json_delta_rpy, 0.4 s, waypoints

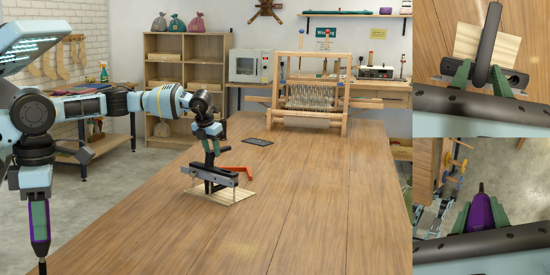R 531 -350 280, 0 0 -100, 50 -87 0, 34. L 614 606 162, 14 30 -94, 89 -46 -1, 38. Base. Camera 994 -1020 637, -23 94 -24, 97 24 1

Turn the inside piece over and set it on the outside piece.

{"right": {"position": {"x": -0.3, "y": 0.1, "z": 1.2}, "grip": 0.00}, "left": {"position": {"x": -5.2, "y": -7.5, "z": 28.2}, "rotation": {"roll": -0.2, "pitch": 1.1, "yaw": -2.8}}, "base": {"forward": 0.1, "left": 0.2, "turn_left": 0.0}}
